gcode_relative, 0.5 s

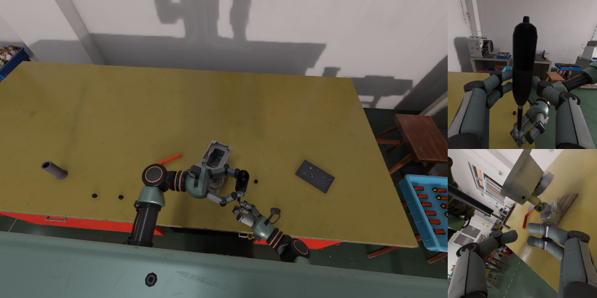R 338 -17 118, 59 80 -5, 47 -40 -79, 13, tips 0 -16 129, 12 14 131, -12 14 131. L 338 -15 297, 0 -100 0, -100 0 0, 26, tips 0 21 145, 12 -22 146, -12 -22 146. Base. Camera 121 7 824, 54 5 -84, 10 -100 0

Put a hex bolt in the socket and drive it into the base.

T1 G91 G1 X34.3 Y-5.6 Z41.7 A-2.5 B-8.9 C7.2 S38.4
T1 M100 (thumb) 0.0 -11.4 0.5
T1 M100 (index) 0.0 12.1 0.3
T1 M100 (middle) 0.0 11.0 -0.2
T2 G91 G1 X23.7 Y6.2 Z42.6 A0.1 B0.0 C-0.3 S11.1
